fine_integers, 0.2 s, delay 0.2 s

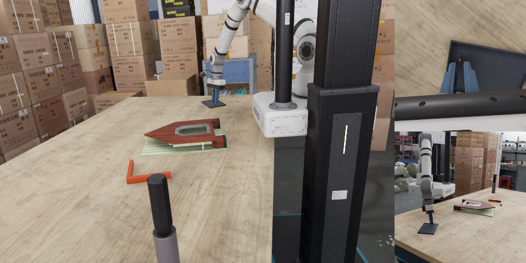R 539 360 29, -8 11 -99, 83 55 0, 11. Base. Camera -1004 390 427, 94 5 -34, 2 -100 -8
53855,36005,2938,-14235,-26567,-947,1119,0,0,0

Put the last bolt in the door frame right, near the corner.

53873,36016,2305,-14221,-26574,-947,1119,-9,4,0
